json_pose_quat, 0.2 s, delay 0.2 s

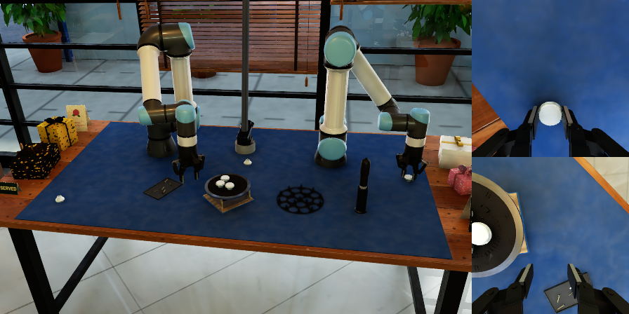R 476 -145 886, 5 -3 -100, 62 -79 6, 53. L 195 756 793, 1 -1 -100, -50 -87 1, 36. Camera 2000 385 1867, -85 -19 -49, -19 98 -4
{"right": {"position": [0.476, -0.145, 0.886], "rotation": [0.023, 0.945, 0.327, 0.019], "gripper": 0.053}, "left": {"position": [0.195, 0.756, 0.793], "rotation": [0.006, 0.966, -0.259, 0.004], "gripper": 0.036}}

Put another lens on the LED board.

{"right": {"position": [0.478, -0.157, 0.884], "rotation": [0.020, 0.946, 0.323, 0.016]}, "left": {"position": [0.195, 0.755, 0.806], "gripper": 0.020}}
